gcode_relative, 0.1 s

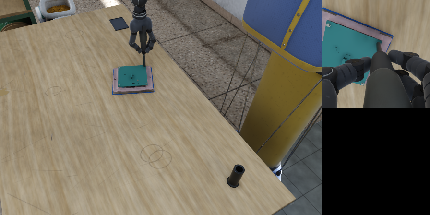R 450 -513 917, -1 2 -100, -99 10 1, 18, tips 0 -17 176, 15 28 177, -15 19 177. Base. Camera 912 481 1696, -33 -57 -75, -87 49 1

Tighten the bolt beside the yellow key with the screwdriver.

G91 G1 X0.0 Y0.0 Z0.0 A0.0 B0.0 C0.0 S2.5
